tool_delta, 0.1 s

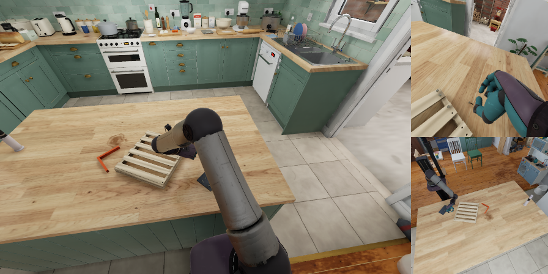R -85 698 570, -1 93 38, 99 -3 10, 1, tips 17 35 107, 18 60 108, 6 43 74, -10 40 66, -21 39 60. Base. Camera 767, 0 71 71, 100 0 0

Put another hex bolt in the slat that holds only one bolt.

R485499538500500500499t500501500i500500500m499500500r500500500l500500499
